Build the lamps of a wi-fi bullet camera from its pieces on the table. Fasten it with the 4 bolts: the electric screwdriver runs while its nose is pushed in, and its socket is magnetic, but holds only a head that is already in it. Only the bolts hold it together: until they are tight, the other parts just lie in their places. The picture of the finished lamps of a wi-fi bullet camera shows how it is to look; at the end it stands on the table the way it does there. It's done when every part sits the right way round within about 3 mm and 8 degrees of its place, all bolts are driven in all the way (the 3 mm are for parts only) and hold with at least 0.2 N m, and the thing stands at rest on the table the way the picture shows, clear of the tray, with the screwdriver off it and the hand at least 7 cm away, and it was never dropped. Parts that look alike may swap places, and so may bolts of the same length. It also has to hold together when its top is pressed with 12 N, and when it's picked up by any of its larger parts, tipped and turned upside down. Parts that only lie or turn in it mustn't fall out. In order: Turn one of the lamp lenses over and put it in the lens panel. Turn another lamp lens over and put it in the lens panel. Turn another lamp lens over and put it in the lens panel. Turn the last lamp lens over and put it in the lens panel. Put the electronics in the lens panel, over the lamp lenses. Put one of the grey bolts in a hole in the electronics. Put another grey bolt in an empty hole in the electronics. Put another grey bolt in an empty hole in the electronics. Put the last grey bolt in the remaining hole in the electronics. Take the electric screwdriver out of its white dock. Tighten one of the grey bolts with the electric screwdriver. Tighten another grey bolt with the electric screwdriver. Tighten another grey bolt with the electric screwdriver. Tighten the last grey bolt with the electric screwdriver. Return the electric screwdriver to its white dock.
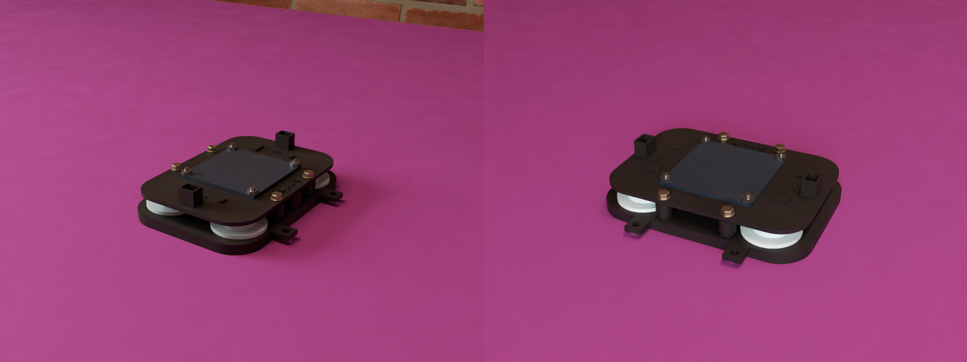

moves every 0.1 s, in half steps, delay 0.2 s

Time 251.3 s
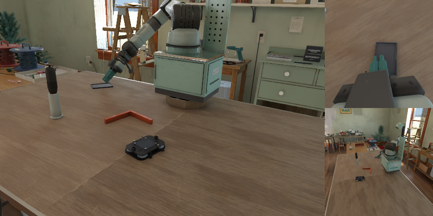C521 R421596582445572457438500579006e508494621

R512492392514472486500
R512498392516472487500
R513500391516472487500
R514502392516472487500
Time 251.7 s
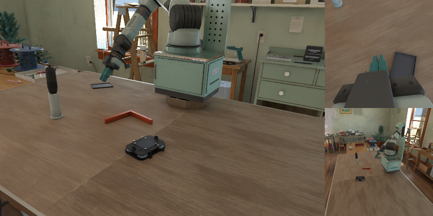C521 R423592560461581456425499566006e485478609

R516502393518472488500
R517500396518472491500
R518498397518472491500
R524498396518472491500
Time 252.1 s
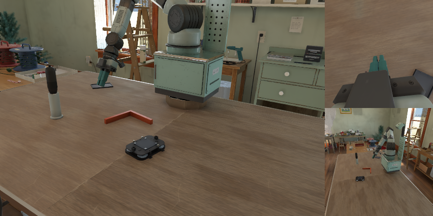C521 R426592535479590461412499547006e463467585

R527498398520472492500
R530498397521472494500
R530498397521472494500
R532498401521472494500
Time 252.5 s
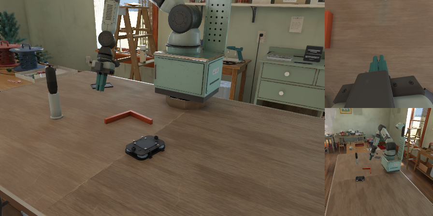C521 R430592516490595470405499531006e451459553

R534498398521472494500
R535500401521472497500
R536500402520472499500
R541500405522470500500
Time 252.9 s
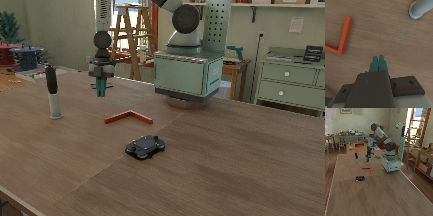C521 R437592496498598482401500512006e452455519

R545500407521470502500
R547500411521472502500
R549500408521472502500
R549500408521472504500e594514385
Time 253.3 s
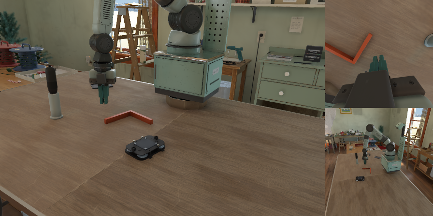C521 R447592474500600499401500488006e465455490

R552502407520472506500
R556502405520472506500
R558502406519472508500
R561502408519472508500
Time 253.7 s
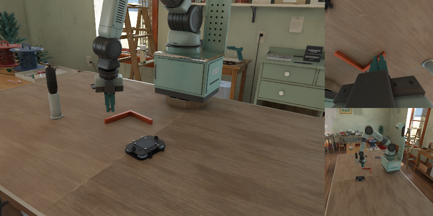C521 R456592457496599512404500471006e484459468

R563504410518472509500
R561504416518474509500
R563502417517472511500
R568502416517472511500
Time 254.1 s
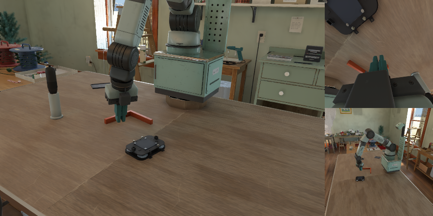C521 R468592438487596524412500452006e502466455

R571502415516472513500
R574504417516472513500
R569512426514474512500
R559530441512480511500
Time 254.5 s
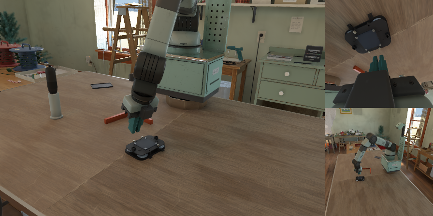C521 R484593418472590532425500434006e519476448

R540540457508486510500
R524536475504490505500
R511522488e516526494
R503510495
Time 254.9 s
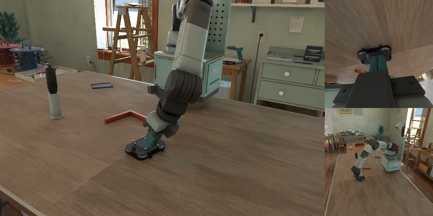C521 R493599409462586534433500426006e527489443

hold
hold
hold
hold
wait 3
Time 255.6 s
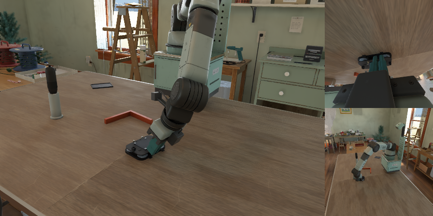C521 R494601408462586534434500425006e528490443

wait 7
R500502500
R500504500
R498504499
R497504501
hold
R500502500
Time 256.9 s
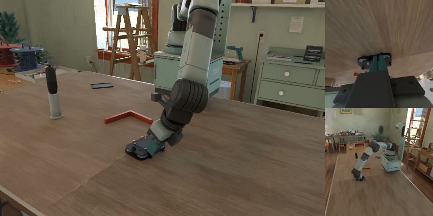C521 R493601408462586534434500425006e528491443

R500502500
R500504500
hold
R500502500
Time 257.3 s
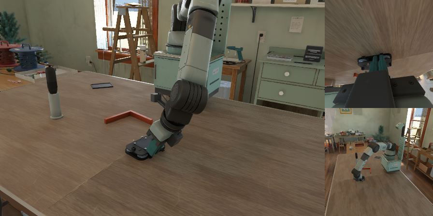C521 R493602408462586534434500425006e528491443

R500502500
hold
hold
hold
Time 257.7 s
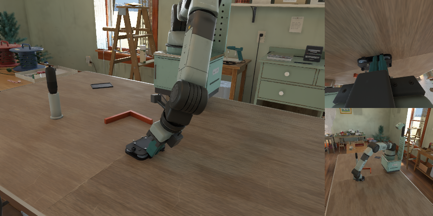C521 R493602408462586534434500425006e528492443

hold
R500500500500500500514
R500500500500500500505
hold
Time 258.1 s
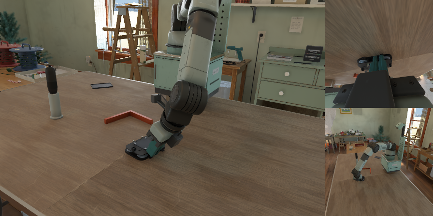C521 R493602408462586534434500425007e528492443

hold
hold
hold
hold
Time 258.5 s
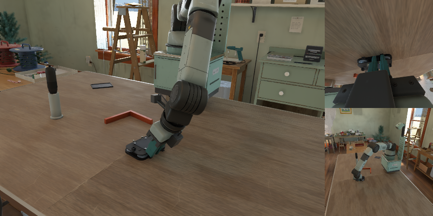C521 R493602408462586534434500425011e528492443

hold
hold
hold
hold
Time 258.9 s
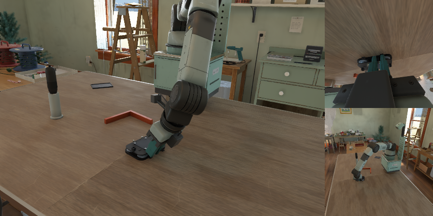C521 R493602408462586534434500425011e528492443

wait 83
R500496500
R496488502
R489474505
R479462513498502499500
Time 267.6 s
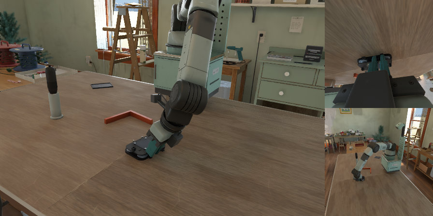C521 R493601408462586534434500425011e528491443

R468448522496504495500
R455436535494506494540
R441430542493506493540
R434430545493506493540
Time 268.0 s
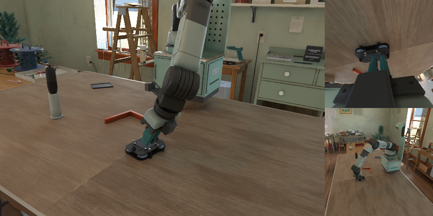C521 R486589414466589532431500427016e524479446

R426428547493508493532
R428430546493508493500
R426430547494508491500
R426430549493508493500
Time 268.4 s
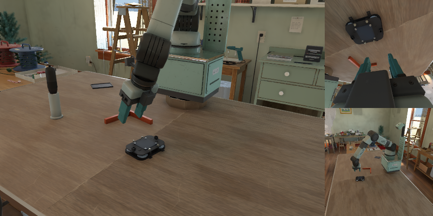C521 R470574424472592528428499431056e513462455

R425428551493508493500
R428432551493506493500
R426436549493506493500
R425442551493508493500
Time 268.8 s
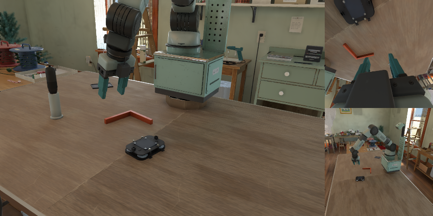C521 R457562433478594525425500434056e503450468

R429454549493508493500
R430466552492508494500
R431480550492508494500
R431490550492508494500e460496531
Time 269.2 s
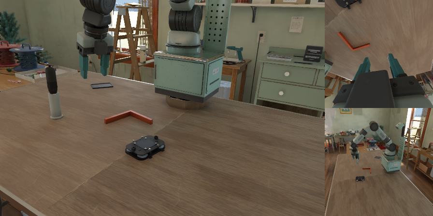C521 R442551444484597520421500438056e494443479

R431496550491506492500
R431500550490506493500
R428502551492508494500
R430500547492508494500
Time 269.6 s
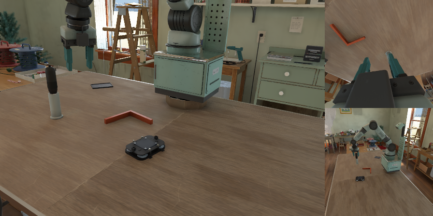C521 R427550455490599514418500443056e484442486

R427498548492506494500
R427500548490506493500
R429502549490508493500
R431500550492508494500
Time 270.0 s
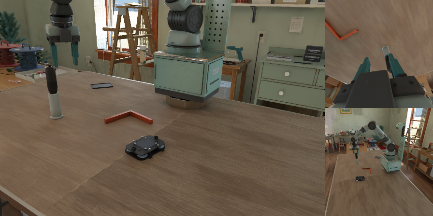C521 R413550464495600508415500447056e474445493

R435500543491506496500
R444502537492506497500
R458508527495504497500
R473518516497502498500
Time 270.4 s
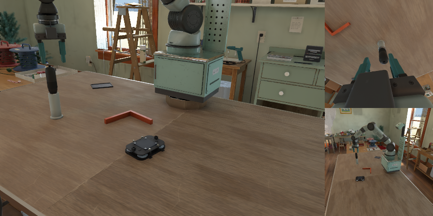C521 R399550474499600502413500451056e464449500

R484532509
R492542504
R499552502
R500552500e487524487
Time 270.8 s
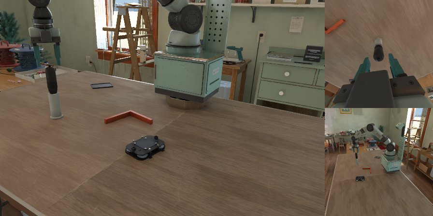C521 R395557477500600500412500452056e459454501

R502548501
R500534500
R500522500
R501510498
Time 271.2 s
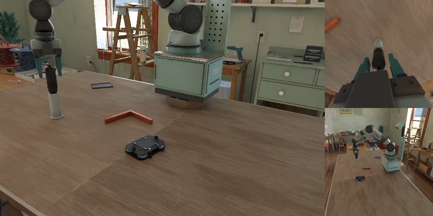C521 R395566477500600500412500452056e457458499

hold
hold
hold
hold
hold
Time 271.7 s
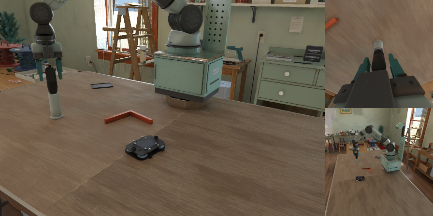C521 R395567476500600500412500452056e456459499

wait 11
R500504500
R502510501
R502522501
R501532503
R500534500
R500524500
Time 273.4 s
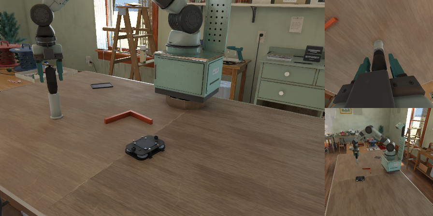C521 R395571477500600500412500452056e455461499

R501514498
R500504500
hold
R500500500500500500460
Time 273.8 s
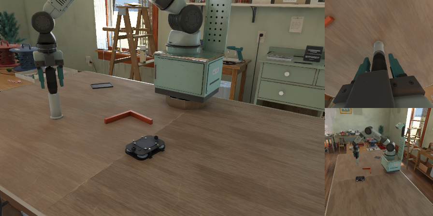C521 R396575477500600500412500452056e454463498

R500500500500500500460
R500500500500500500460
R500500500500500500460
R500500500500500500490
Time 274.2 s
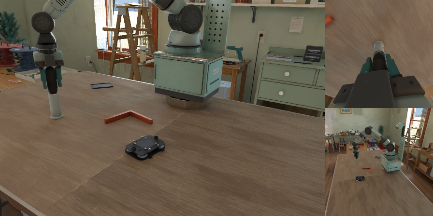C521 R395575477500600500412500452036e454463498

R500500500500500500490
R500500500500500500490
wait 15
R500498500
R500492500
R500472500
R500448500
R498426499
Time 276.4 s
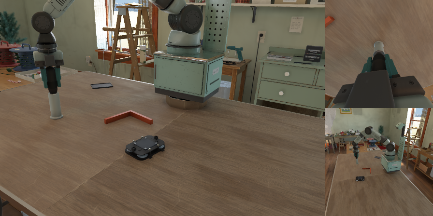C521 R396573477500600500412500452036e454462498

R498414499
R498410499
R499416497
R511434491
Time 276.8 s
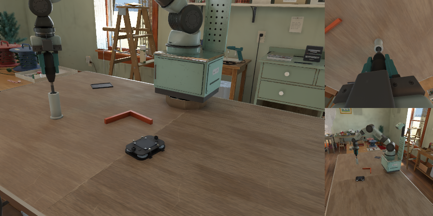C521 R395554476500600500412500452036e460453501

R527454482
R548476467
R569490454
R583498444
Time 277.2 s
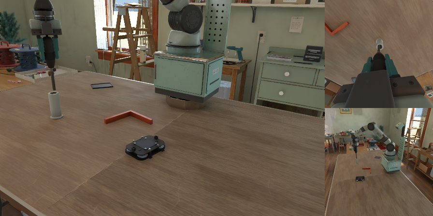C521 R402546471500600500412500452036e466447501

R588500441e550476471
R586506439
R586512439
R588520441
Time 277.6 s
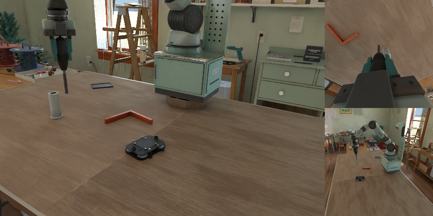C521 R420547459499600500412500452036e476442496

R589526442
R589528439
R589530439
R590530437
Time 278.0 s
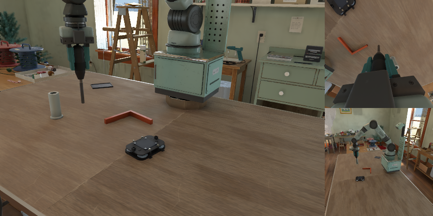C521 R436552448500600501412500452036e483441489

R586528439
R583526440
R579526442
R570520448
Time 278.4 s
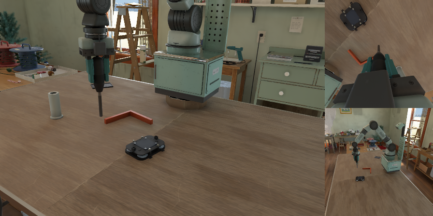C521 R454558435500600501412500452036e490443481

R554516462e530512469
R533514476
R515516488
R504514498
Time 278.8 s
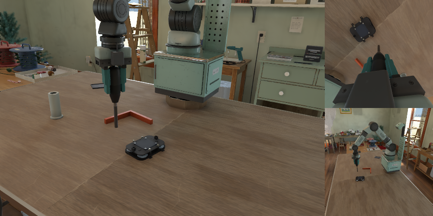C521 R466563426500600501412500452036e496445475

R500510500
R500504500
hold
R500498500
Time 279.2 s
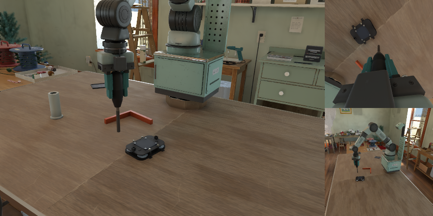C521 R466565426500600500412500452036e496447473

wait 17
R501498498
R508498496
R518500495
R531500489
R542498484
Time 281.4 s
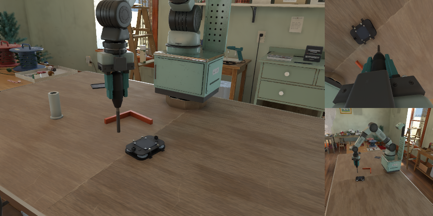C521 R467565426500600500412500452036e496447473

R545500482
R539504485
R528512490
R515516496
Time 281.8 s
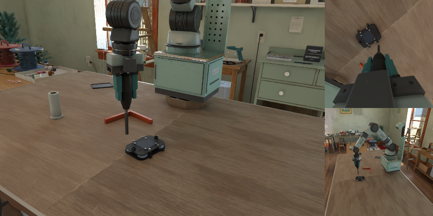C521 R475566423500600500412500452036e501447471

R506514499
R500510500
R500508500
R500506500
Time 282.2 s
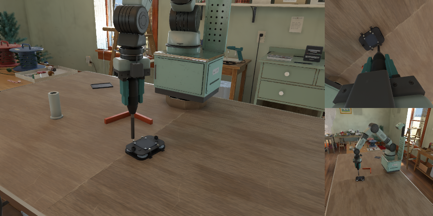C521 R478569422500600500412500452036e501448469

R501504498
R501504498
R502506501
R501508503
